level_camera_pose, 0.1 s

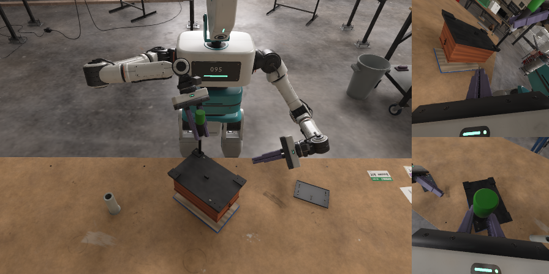R -2 693 669, 30 76 -58, -89 0 -45, 30. L 221 831 664, -93 37 -3, -29 -66 69, 2. Base. Camera 1767, 1 72 69, 100 -2 0
R499673417530576442411500455030 L555708416407537497471434569002 B500500500

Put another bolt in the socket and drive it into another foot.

R499674417530576442411500455000 L549705418404527497484452586000
